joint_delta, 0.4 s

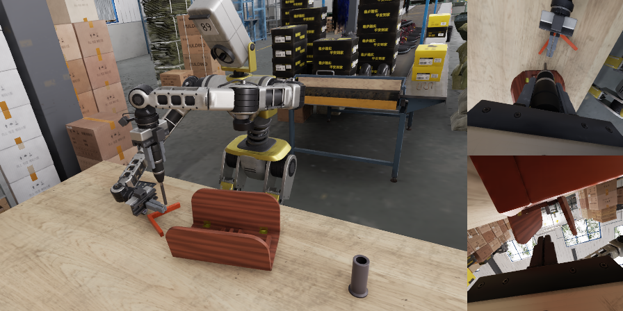R joints 37 31 -47 60 -43 73 -99, 481 -85 843, -2 100 -8, -100 -2 9, 2. L joints 103 -1 -90 61 -79 96 -26, 489 -47 1040, 0 0 -100, -100 -3 0, 38. Torso joints 395. Base. Camera 1087 664 1462, -74 -52 -43, -53 84 -10

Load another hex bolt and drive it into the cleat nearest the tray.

R503455518451512521429498 L500501500503500500503462 B500500500
